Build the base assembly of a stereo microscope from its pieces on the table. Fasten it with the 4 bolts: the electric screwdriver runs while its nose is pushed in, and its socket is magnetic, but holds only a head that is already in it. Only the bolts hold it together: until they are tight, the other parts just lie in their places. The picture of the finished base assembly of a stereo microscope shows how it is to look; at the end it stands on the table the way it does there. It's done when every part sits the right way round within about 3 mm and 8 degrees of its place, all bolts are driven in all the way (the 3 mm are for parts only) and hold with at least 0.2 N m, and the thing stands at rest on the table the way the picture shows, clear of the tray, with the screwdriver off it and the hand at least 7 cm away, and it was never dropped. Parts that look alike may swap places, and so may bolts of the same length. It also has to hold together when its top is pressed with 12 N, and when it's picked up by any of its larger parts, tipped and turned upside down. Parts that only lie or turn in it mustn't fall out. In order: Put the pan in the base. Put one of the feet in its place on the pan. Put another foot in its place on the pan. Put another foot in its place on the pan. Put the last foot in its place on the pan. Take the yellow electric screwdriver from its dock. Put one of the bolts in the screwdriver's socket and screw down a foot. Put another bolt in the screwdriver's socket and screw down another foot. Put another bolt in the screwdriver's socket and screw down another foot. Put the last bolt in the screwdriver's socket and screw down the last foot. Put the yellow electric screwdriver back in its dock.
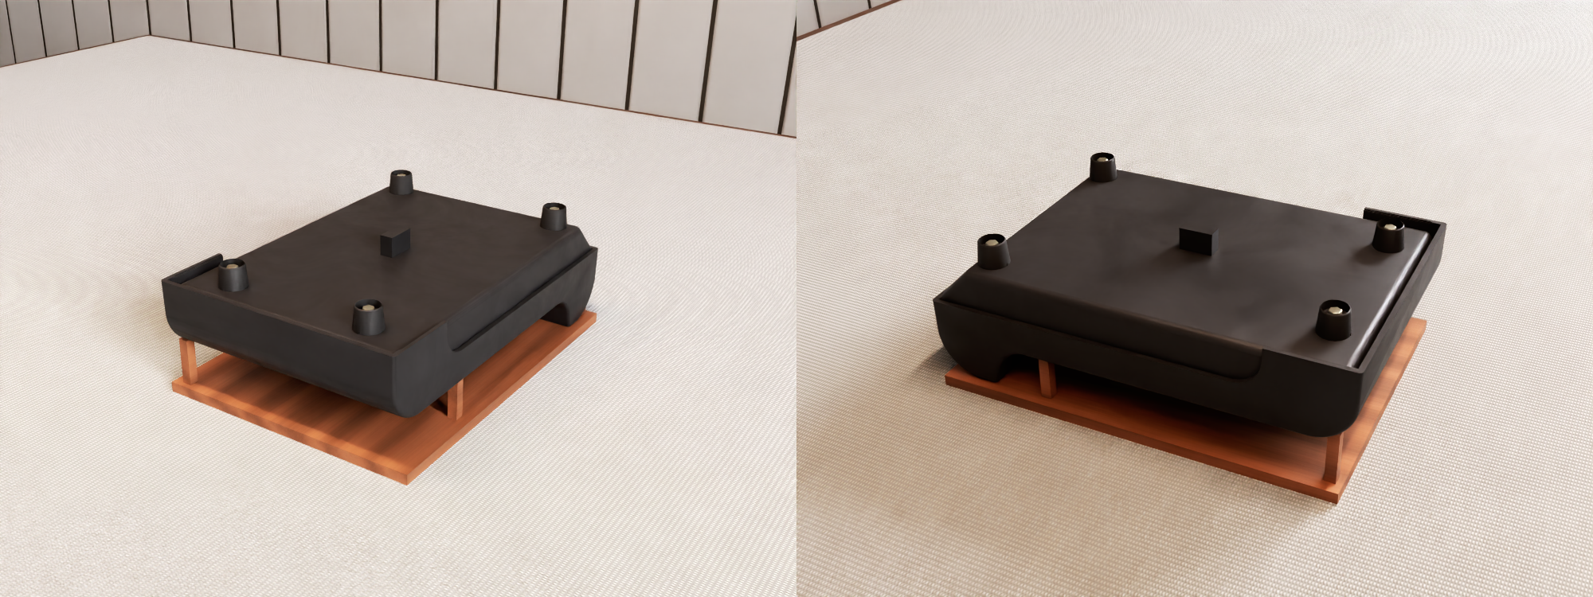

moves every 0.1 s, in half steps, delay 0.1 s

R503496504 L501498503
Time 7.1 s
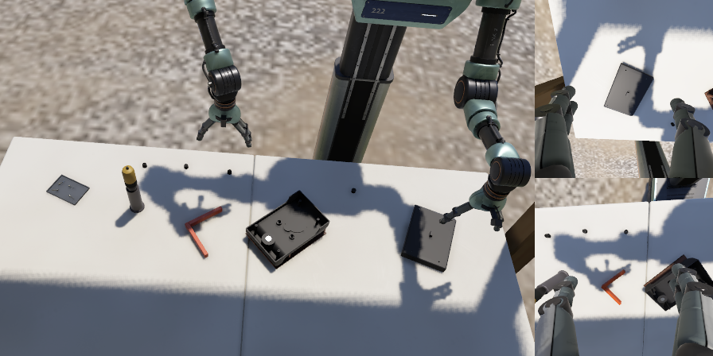C553 R492786497499600500600501497126t500425646i512574647m488574647e472678557 L665786432499600501400499505126t500575645i512426647m488426647e669738510

hold
hold
L504498502
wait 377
Lt500505498i500495498m500495498
Lt500514492i500486493m500486493
Lt500522484i500477486m500477486
Lt500522482i500476484m500476484
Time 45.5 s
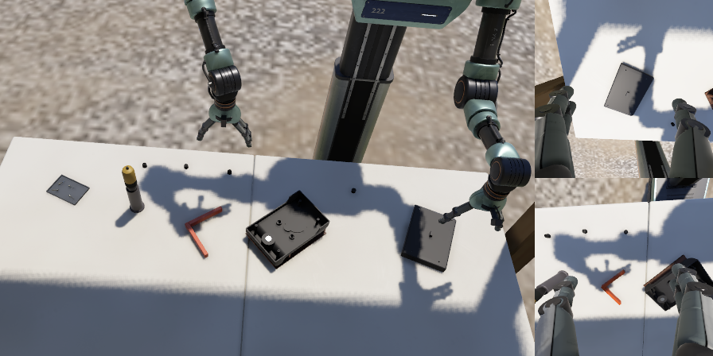C553 R492786497499600500600501497126t500425646i512574647m488574647e472678557 L665786432499600502400499505126t500580644i512422645m488422645e669738510

Lt500516486
hold
Lt500503497
hold
hold
hold
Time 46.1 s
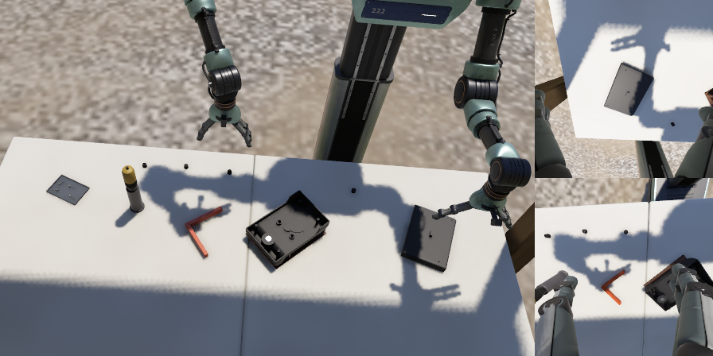C553 R492786497499600500600501497126t500425646i512574647m488574647e472678557 L665786432499600502400499505126t500601626i512398629m488398629e669738510

L500504504
L500512509500502500500
L499528515500506500500t500499501i500501500m500501500
L499548524500510500500t500496504i500503503m500503503
L497564534499514502500t500491507i500507505m500507505
L493580541499518502500t500483511i500513509m500513509
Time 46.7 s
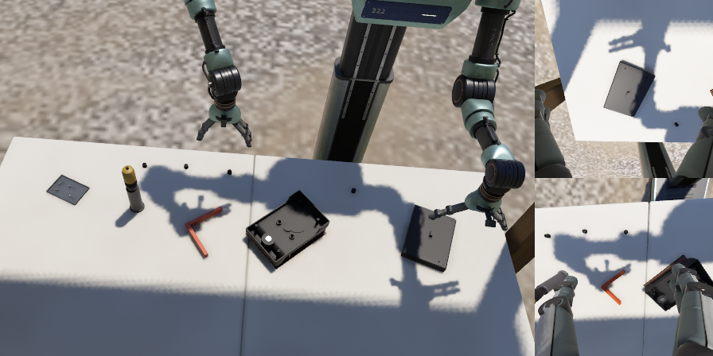C553 R492786497499600500600501497126t500425646i512574647m488574647e472678557 L664794435499600502401499510126t500600628i512399630m488399630e669741515

L493586541498518499500t500484510i500513509m500513509
L495588542498518499500t500481510i500516509m500516509
L495588542500518500500t500489506i500510505m500510505
L494586539499518502500t500510496i500496496m500496496
L494580539499516502500t500513495i500493495m500493495
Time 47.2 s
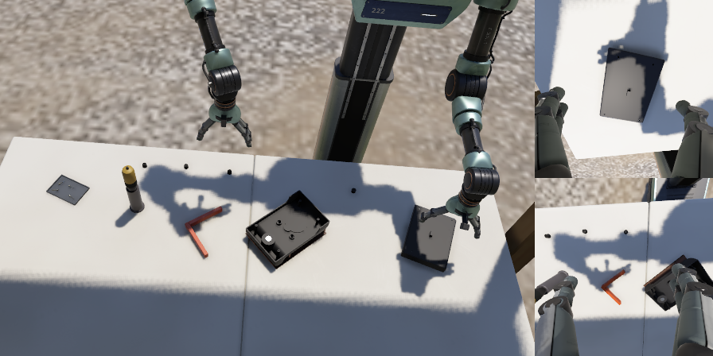C553 R492785497499600500600501497126t500425646i512574647m488574647e472678557 L662818447500600502404499527126t500577641i512418642m488418642e667744524

L492570539498514499500
L494554530498512499500t500503499i500498499m500498499
L499536520499508502500
L503520513499504502500t500499500
L504506506500502500500
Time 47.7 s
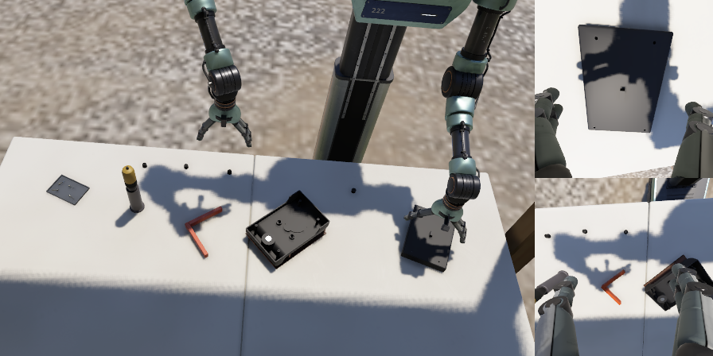C553 R492785497499600500600501497126t500425646i512574647m488574647e472678557 L661834454499600502407499538126t500591636i512410637m488410637e667745527

hold
hold
hold
hold
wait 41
L502506501t500499501i500503502m500503502
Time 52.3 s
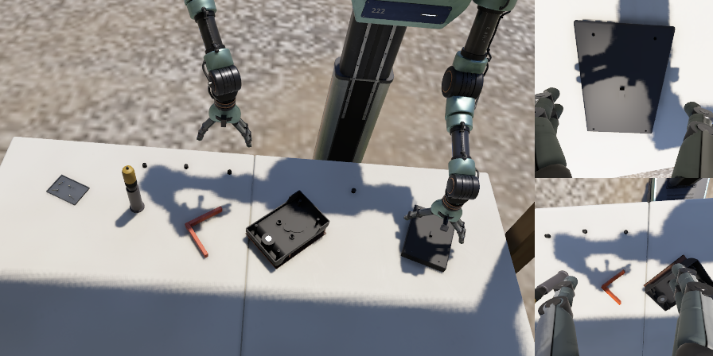C553 R492785497499600500600501497126t500425646i512574647m488574647e472678557 L661834454499600502408499538126t500590636i512411637m488411637e667745527

L504518502t500496502i500506503m500506503
L505526503t500492504i500508504m500508504
L505528503t500499501i500501500m500501500
L504528502t500499502i500502502m500502502
L501526503t500500501
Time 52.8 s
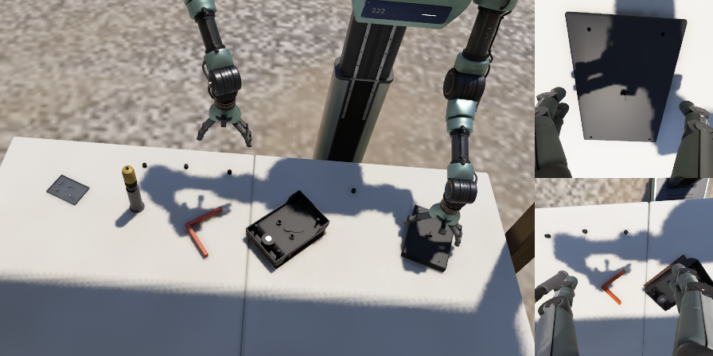C553 R492785497499600500600501497126t500425646i512574647m488574647e472678557 L662841455499600502408499539126t500586638i512416640m488416640e667744524

L501522503t500499500i500500501m500500501
L502516501t500492504i500507503m500507503
L502510501t500499500i500501500m500501500
hold
L501500503t500503499
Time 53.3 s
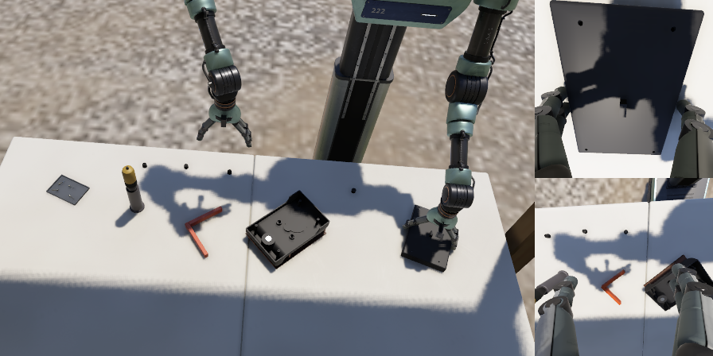C553 R492785497499600500600501497126t500425646i512574647m488574647e472678557 L662846454499600502408499538126t500583640i512418642m488418642e667743520

Lt500500501i500501501m500501501
Lt500497502i500502502m500502502
Lt500497502i500501501m500501501
Lt500491504i500506503m500506503
Lt500485506i500511504m500511504
Lt500485506i500512505m500512505
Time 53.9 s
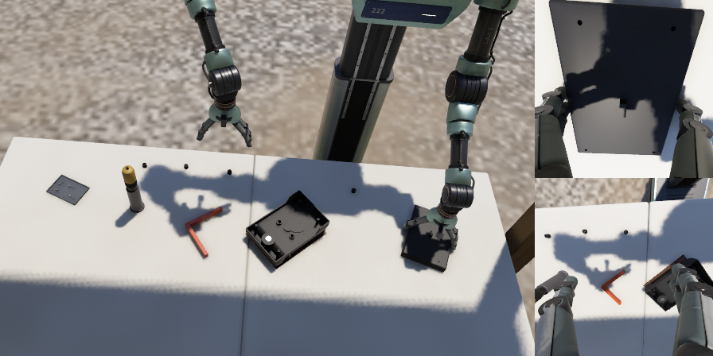C553 R492785497499600500600501497126t500425646i512574647m488574647e472678557 L661846455499600502408499538126t500579643i512420643m488420643e667743520

Lt500486505i500512505m500512505
Lt500482505i500515505m500515505
Lt500480506i500517506m500517506
Lt500480506i500518506m500518506
hold
hold
hold
Li500517506m500517506
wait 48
L502494501
L504484502
L503468499500506500500t500479506
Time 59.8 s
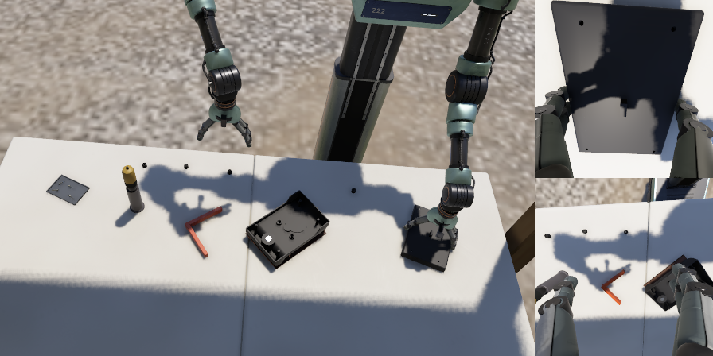C553 R492785497499600500600501497126t500425646i512574647m488574647e472678557 L662845455499600502408499538126t500577644i512422644m488422644e667743521

L503452499500514500500
L500452500500526500500
L498466499500538500500
L498478499500546500500
L498482499499550502500
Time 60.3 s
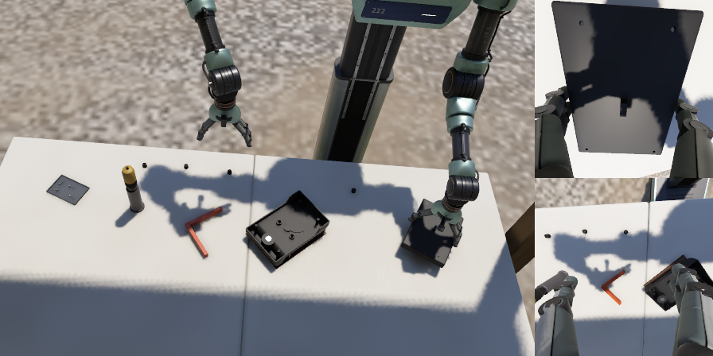C553 R492785497499600500600501497126t500425646i512574647m488574647e472678557 L661835454500600502416499555126t500577644i512422644m488422644e667745526

L498484499499550502500
L500486500500548500500
L500486500500548500500
L498486499500548500500
L498488499500548500500
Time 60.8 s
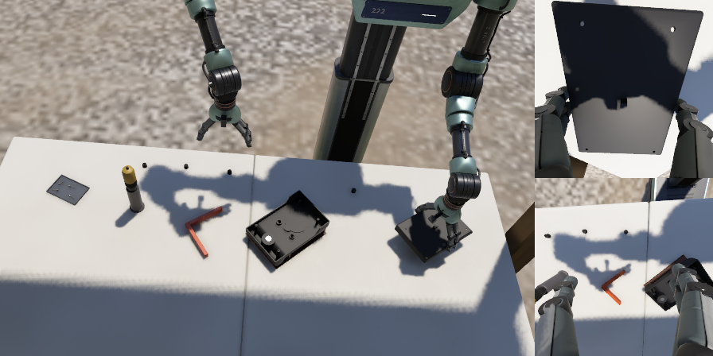C553 R492785497499600500600501497126t500425646i512574647m488574647e472678557 L661832454500600502451498587126t500577644i512422644m488422644e666745528

L498490499500550500500
L498490499500550500500
L498490499500548500500
L498490499499548502500
L498490499499548502500
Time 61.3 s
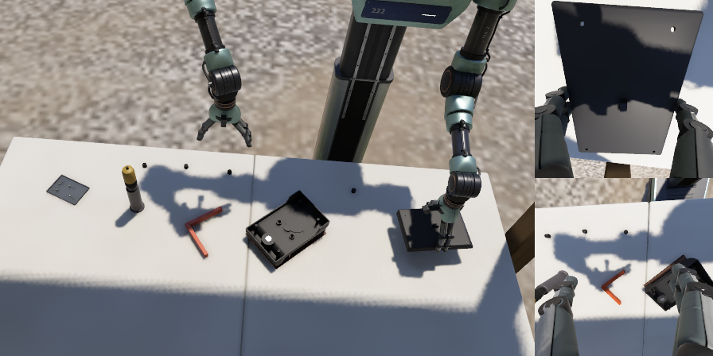C553 R492785497499600500600501497126t500425646i512574647m488574647e472678557 L660829453501600502500498600126t500577644i512422644m488422644e665745528

L497490501500548500500
L496490500500548500500
L496492498500548500500
L498492499500550500500
L498492499500548500500
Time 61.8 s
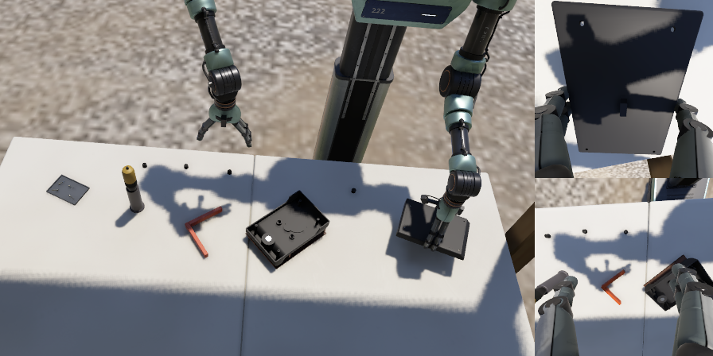C553 R492785497499600500600501497126t500425646i512574647m488574647e472678557 L659827452501600501541498591126t500577644i512422644m488422644e665745527

L498490499500548500500
L498490499499550502500
L500492500499548502500
L500492500500550500500
L498492499500550500500
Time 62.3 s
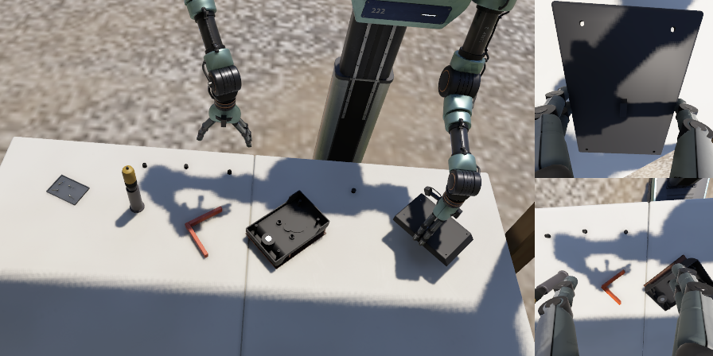C553 R492785497499600500600501497126t500425646i512574647m488574647e472678557 L658825451501600500578499563126t500577644i512422644m488422644e664745527

L498492499500548500500
L498492499500548500500
L498490499500548500500
L498490499500550500500
L500490500500550500500
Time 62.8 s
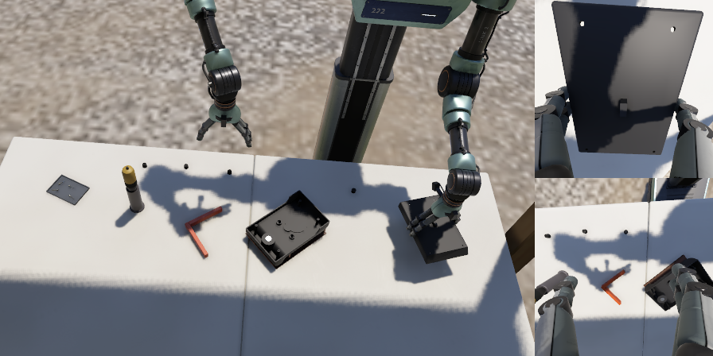C553 R492785497499600500600501497126t500425646i512574647m488574647e472678557 L657824450501600500598499521126t500577644i512422644m488422644e663745527

L500492500500548500500
L497492501500548500500
L498492499499550502500
L498492499499550502500
L498492499500548500500
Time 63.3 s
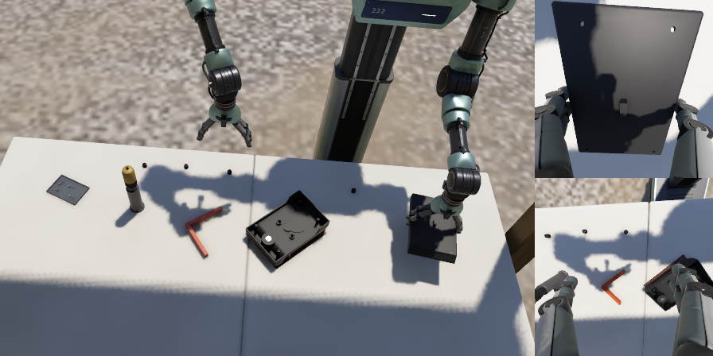C553 R492785497499600500600501497126t500425646i512574647m488574647e472678557 L656822449501600499596499474126t500577644i512422644m488422644e663745527

L496490498500548500500
L496492498500548500500
L498492499500546500500
L500492500500542500500
L500494500500530500500
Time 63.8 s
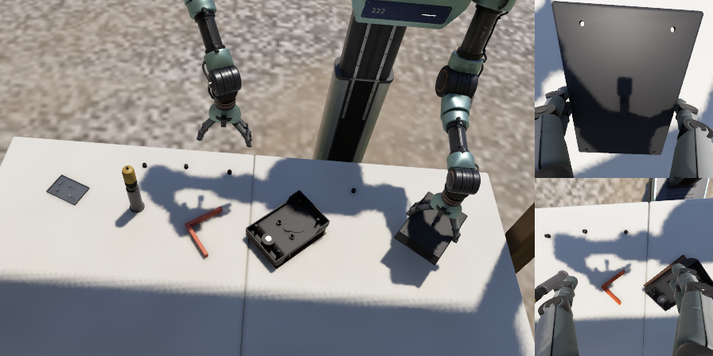C553 R492786497499600500600501497126t500425646i512574647m488574647e472678557 L655820448500600499575499434126t500577644i512422644m488422644e662744526

L499496502500520500500
L501496503500510500500
hold
hold
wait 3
B500496500
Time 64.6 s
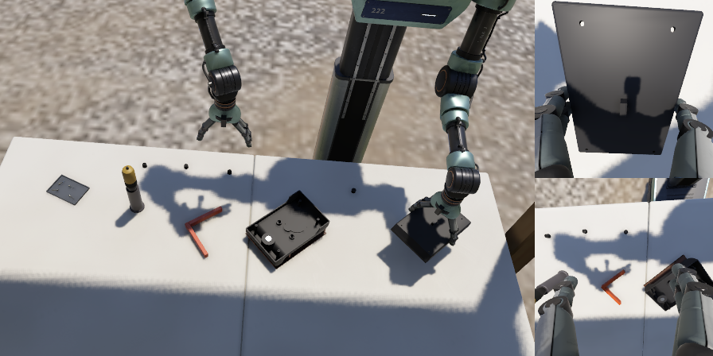C553 R492785497499600500600501497126t500425646i512574647m488574647e472678557 L654820448500600499563499422126t500577644i512422644m488422644e661744526

L502498501i500516505 B500489500
R498498504 B500480500
B500470500
L495496502498502499500 B500461500
B500455500
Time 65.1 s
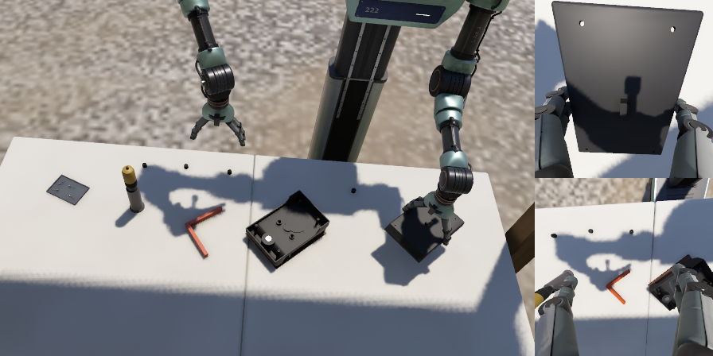C553 R485785497499600500600501497126t500425646i512574647m488574647e464678557 L647820448500600499563500422126t500577644i512422644m488422644e653744526

L496496503 B500447501
B500442501
B500437500
B500433500
B500432501
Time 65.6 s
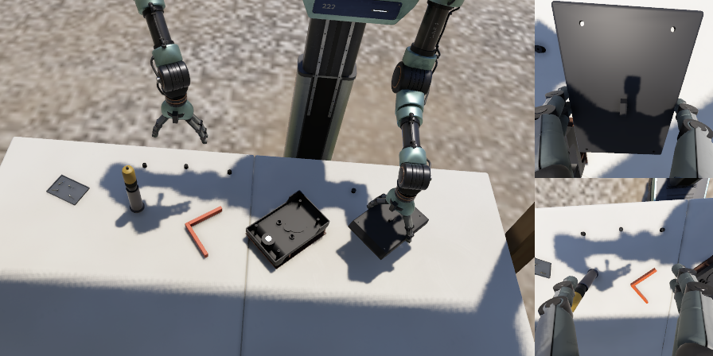C553 R455785498499600500600501497126t500425646i512574647m488574647e435678558 L618820450500600499562499422126t500577644i512422644m488422644e624744528

B500431500
B500432500
B500435500
B500437501
B500442501
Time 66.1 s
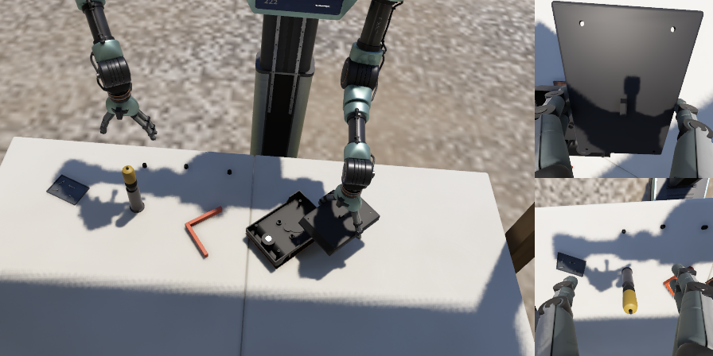C553 R417786499500600500600500497126t500425646i512574647m488574647e397678559 L579820451500600499562499422126t500577644i512422644m488422644e586744530

B500446500
B500454500
B500459500
B500467500
B500477500
